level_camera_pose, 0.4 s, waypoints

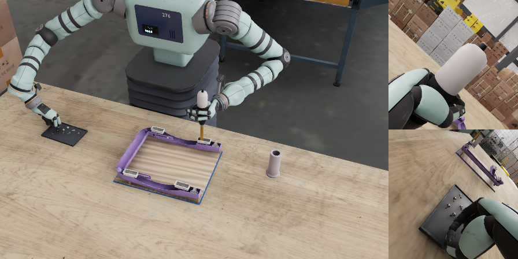R -538 1124 1345, 2 100 4, 90 0 -44, 0, tips 15 34 90, 16 44 91, 5 37 55. L -14 946 1220, -99 -1 -14, -14 -4 99, 0, tips 13 -31 102, 17 -37 103, 4 -35 101. Base. Camera 1132, 0 64 77, 100 -1 0
R365781586502600504590500456000t500500500i500500500m500500500 L497737555401499486486496599000t500500500i500500500m500500500 B500500500

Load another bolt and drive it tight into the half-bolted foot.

Rt501503498i501496498 L497737555401499485485496599000t506482494i497522486
